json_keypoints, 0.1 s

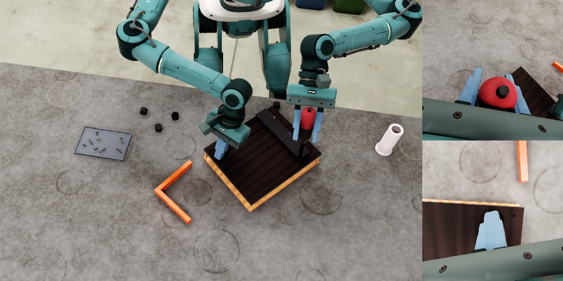R 557 -153 822, 22 -21 -95, -69 -73 0, 0. L 618 42 976, 73 -17 -66, -29 -95 -8, 34. Base. Camera 1154 -239 1830, -54 6 -84, 10 100 0
{"right": {"points": [530.0, -128.1, 936.1, 563.4, -146.1, 821.8, 549.7, -160.7, 821.8]}, "left": {"points": [530.2, 62.9, 1054.4, 610.6, 16.8, 973.5, 626.1, 67.9, 977.6]}, "base": [0.0, 0.0, 0.000]}

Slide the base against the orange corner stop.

{"right": {"points": [538.5, -135.9, 931.3, 573.2, -153.6, 817.3, 559.4, -168.7, 817.3]}, "left": {"points": [532.4, 56.2, 1052.1, 616.1, 20.2, 972.6, 624.8, 48.6, 974.5]}, "base": [0.1, 0.0, 0.000]}
